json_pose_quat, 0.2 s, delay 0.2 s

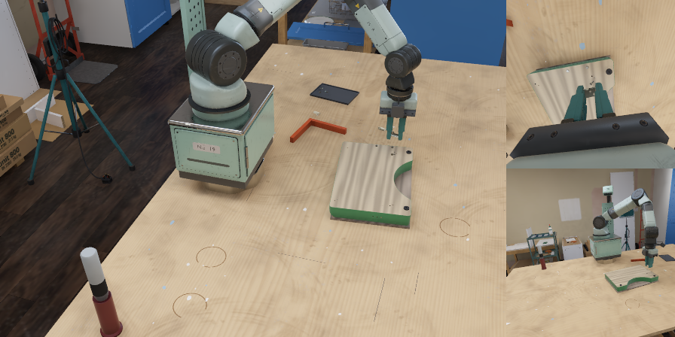R 436 170 868, 0 0 -100, 99 11 0, 20. Camera 557 -1236 1749, -30 76 -58, 94 34 -5
{"arm": {"position": [0.436, 0.170, 0.868], "rotation": [0.003, 0.669, 0.743, 0.001], "gripper": 0.020}}

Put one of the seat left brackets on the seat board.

{"arm": {"position": [0.388, 0.155, 0.864], "gripper": 0.000}}
